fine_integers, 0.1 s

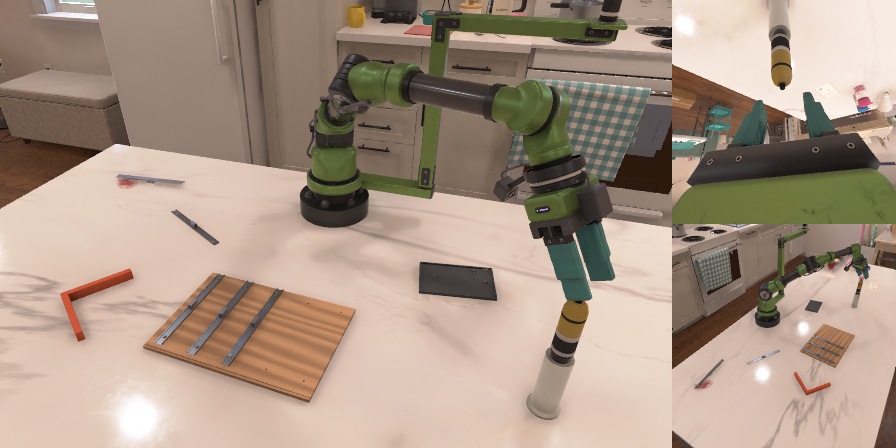R 445 489 246, 31 45 -84, -86 51 -5, 52. Camera 988 351 632, -79 -28 -54, -33 95 -1
44518,48919,24553,-13053,22450,3284,5215

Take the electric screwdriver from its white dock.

44531,48945,23454,-13183,22690,3182,5215
